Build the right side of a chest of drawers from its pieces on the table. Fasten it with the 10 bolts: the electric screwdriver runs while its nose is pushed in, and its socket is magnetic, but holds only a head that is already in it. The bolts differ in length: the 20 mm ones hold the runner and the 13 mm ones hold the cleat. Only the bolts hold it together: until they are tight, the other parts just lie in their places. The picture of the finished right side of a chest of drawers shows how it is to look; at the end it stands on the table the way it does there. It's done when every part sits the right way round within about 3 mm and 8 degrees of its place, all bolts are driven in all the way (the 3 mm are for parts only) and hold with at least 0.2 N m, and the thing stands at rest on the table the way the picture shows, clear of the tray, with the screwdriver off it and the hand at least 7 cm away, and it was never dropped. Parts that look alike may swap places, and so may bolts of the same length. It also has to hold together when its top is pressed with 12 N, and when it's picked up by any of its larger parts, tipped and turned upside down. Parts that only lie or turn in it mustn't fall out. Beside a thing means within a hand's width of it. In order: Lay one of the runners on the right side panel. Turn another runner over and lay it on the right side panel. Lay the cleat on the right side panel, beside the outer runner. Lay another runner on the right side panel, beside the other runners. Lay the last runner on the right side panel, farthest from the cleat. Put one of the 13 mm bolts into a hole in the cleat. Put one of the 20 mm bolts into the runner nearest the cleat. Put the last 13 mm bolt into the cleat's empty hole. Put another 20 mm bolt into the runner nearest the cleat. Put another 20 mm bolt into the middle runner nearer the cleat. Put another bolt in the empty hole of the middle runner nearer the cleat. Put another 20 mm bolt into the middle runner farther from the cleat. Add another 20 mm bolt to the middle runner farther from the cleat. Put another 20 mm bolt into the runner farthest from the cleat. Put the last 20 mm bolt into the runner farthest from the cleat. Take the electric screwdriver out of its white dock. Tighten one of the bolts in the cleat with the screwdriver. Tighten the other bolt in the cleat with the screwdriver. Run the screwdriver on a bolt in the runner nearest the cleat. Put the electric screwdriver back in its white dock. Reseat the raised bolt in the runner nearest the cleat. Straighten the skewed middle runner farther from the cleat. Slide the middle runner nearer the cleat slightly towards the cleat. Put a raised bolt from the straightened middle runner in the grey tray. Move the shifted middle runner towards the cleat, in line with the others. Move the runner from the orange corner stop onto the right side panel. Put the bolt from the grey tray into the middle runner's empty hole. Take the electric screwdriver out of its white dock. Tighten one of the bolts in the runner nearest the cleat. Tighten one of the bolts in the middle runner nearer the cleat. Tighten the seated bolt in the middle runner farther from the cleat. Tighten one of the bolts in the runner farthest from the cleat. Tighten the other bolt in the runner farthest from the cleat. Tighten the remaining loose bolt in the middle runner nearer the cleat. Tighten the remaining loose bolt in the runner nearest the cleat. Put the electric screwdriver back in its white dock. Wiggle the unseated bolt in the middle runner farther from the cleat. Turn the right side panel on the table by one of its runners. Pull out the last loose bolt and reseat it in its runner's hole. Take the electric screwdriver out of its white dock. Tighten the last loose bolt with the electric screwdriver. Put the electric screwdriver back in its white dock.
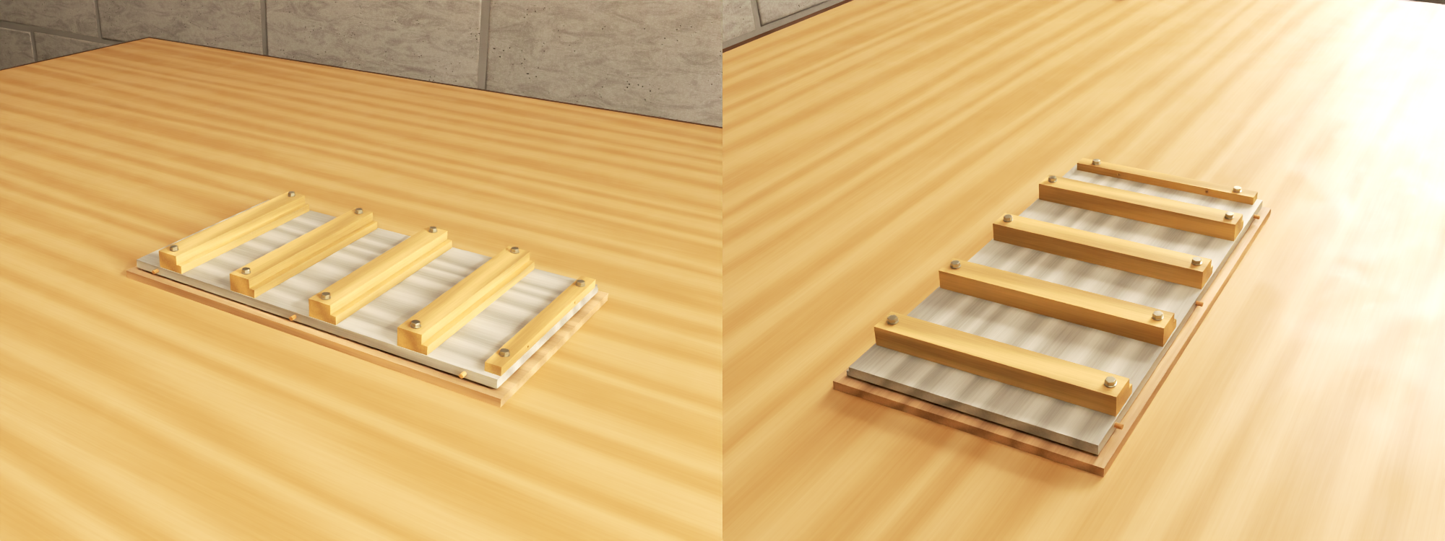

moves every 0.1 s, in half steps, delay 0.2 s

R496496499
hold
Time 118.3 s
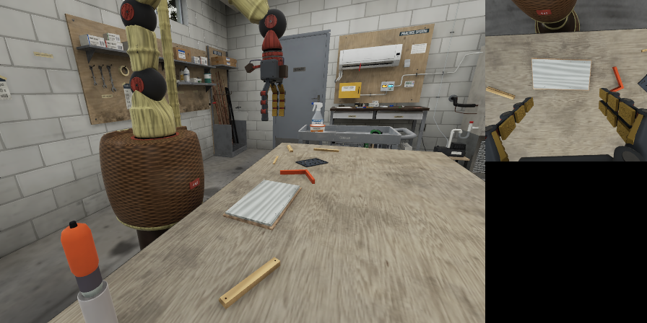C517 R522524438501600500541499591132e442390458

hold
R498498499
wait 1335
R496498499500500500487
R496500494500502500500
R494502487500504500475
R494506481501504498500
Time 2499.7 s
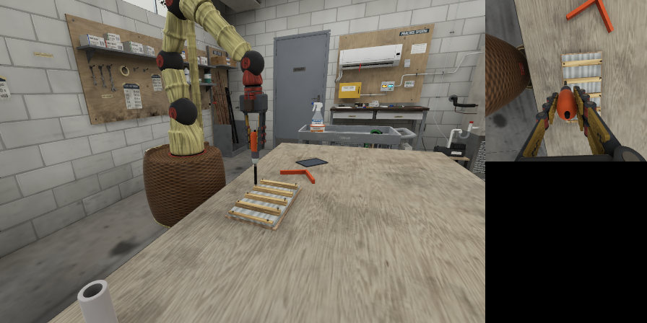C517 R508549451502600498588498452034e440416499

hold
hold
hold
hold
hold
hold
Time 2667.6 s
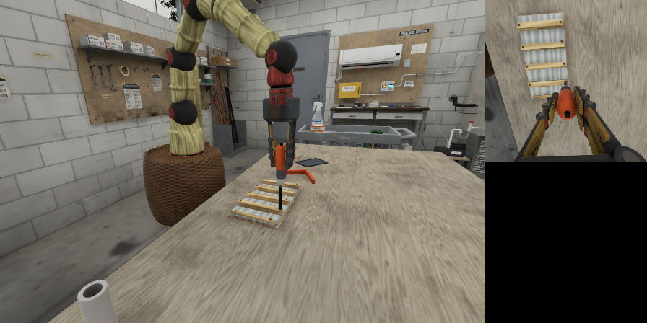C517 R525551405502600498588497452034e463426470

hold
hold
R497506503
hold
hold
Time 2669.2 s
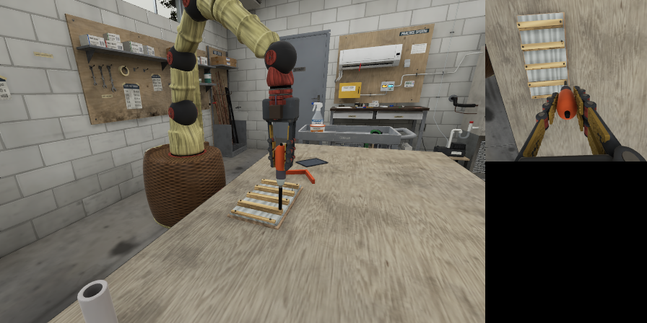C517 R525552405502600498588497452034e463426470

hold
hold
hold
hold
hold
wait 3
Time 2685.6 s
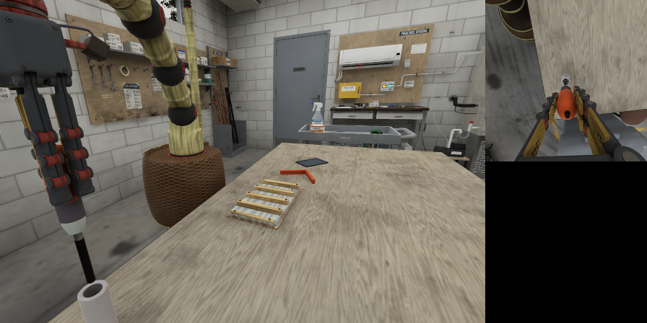C517 R440529316502600498588498452034e433451421

R499520504
R500528504
R500534504
R500534504
R499536504498500499500
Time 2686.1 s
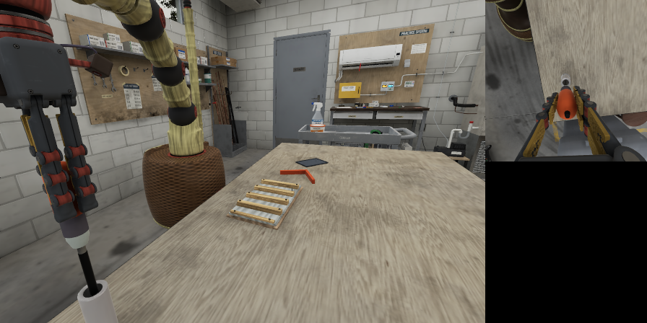C517 R440535316502600499588498452034e433452420

R499540504
R497540503
R497538501
R499532504
R499524504
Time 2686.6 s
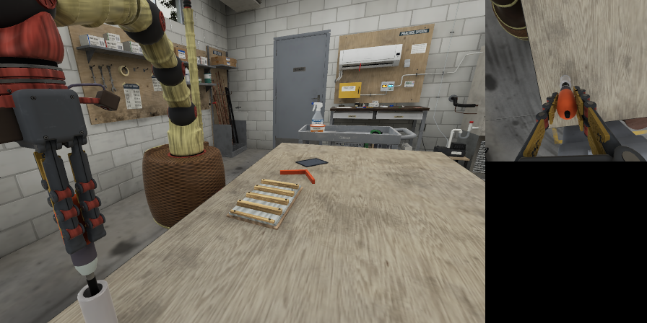C517 R440546316502600498588497452034e433454419

R499514504
R499512504
R499510504
R499508504
R499502502
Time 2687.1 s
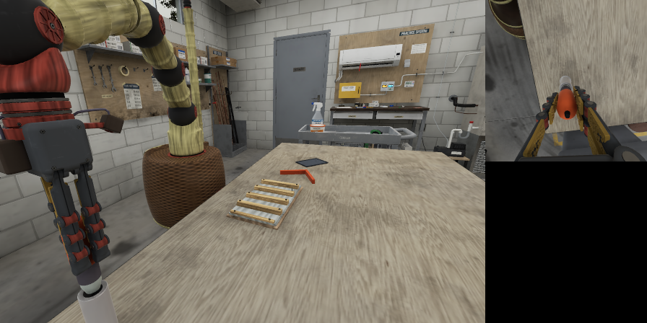C517 R440555316502600498588497452034e433457418

R499500502
R500500504
hold
hold
hold
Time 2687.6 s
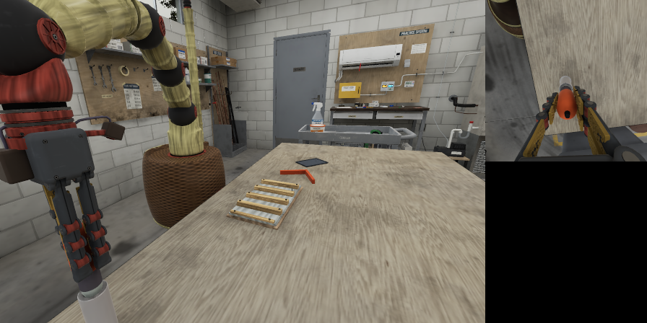C517 R440556315502600498588497452034e433457417

hold
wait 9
R499498504503500499522
hold
hold
hold
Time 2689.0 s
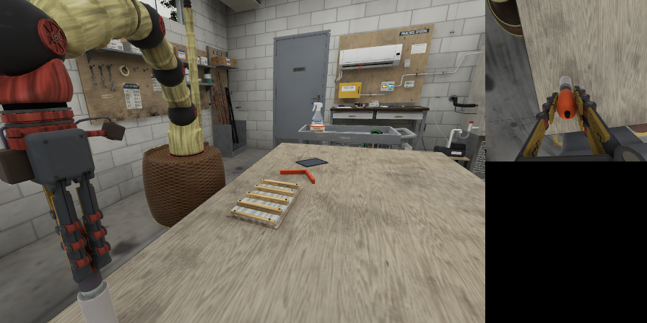C517 R440557315502600498588498452034e433457417

hold
hold
R499494504500500500510
R499490504
R499480504498500499509
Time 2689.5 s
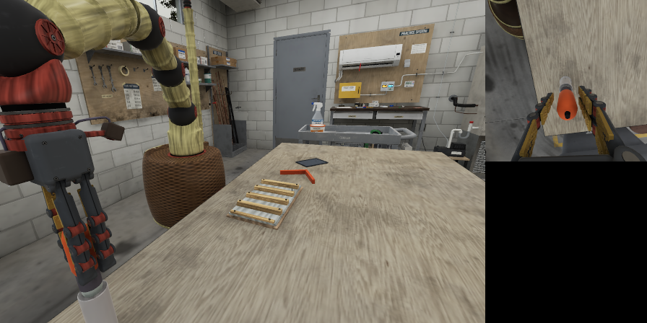C517 R440557315502600499588498452061e433458417

R500470504
R500456504500500500500
R501442503
R499430502
R499424504
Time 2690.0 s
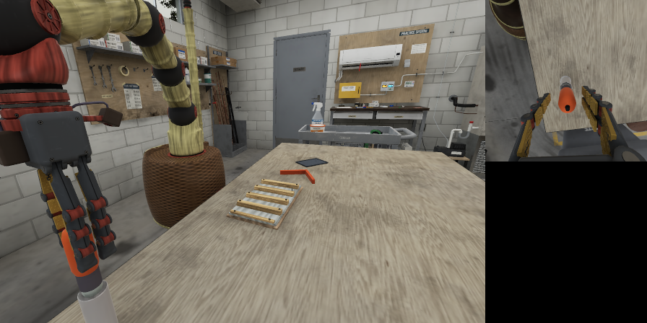C517 R440550316502600498588497452070e433456418

R499424504
R499430502
R497446501
R498462499
R499478502
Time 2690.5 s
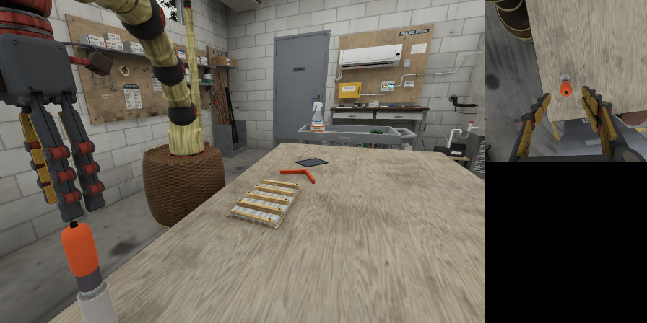C517 R440532316502600498588497452070e433451421

R500488504
hold
hold
hold
hold
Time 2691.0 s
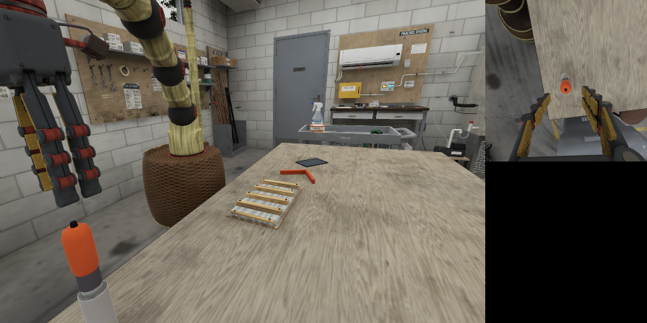C517 R440528316502600498588497452070e433451421

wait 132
R499496504500500500488
R505498510500498500500
R512502519500494500475
R526506533500488500500
R537512548500484500463
R548514559499480502500
R553516567499476502468
R556518571500476500500
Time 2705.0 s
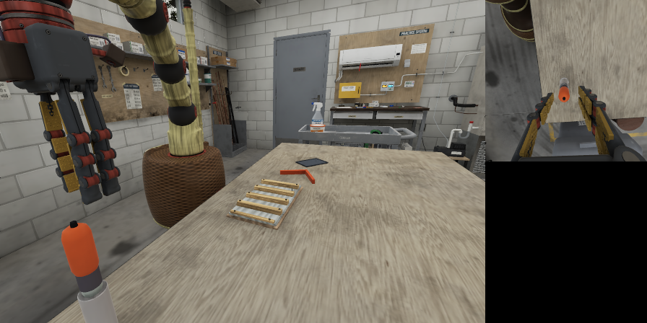C517 R445530321502600499591498459051e435446426

R556520573500474500485
R556522573500468500500
R554522572500462500500
R557518575501450498500
R561514577501436498500
